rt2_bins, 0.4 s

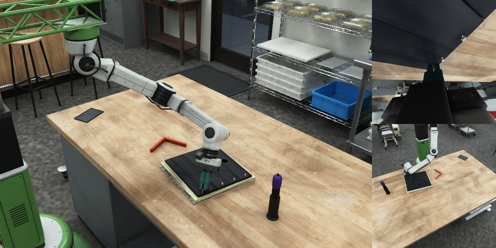R 537 -516 55, -42 -21 -88, 47 -88 -1, 6. Base. Camera -331 -1471 1077, 55 68 -49, 77 -63 -1

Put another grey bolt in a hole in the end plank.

0 128 129 127 128 128 128 255 128 128 128
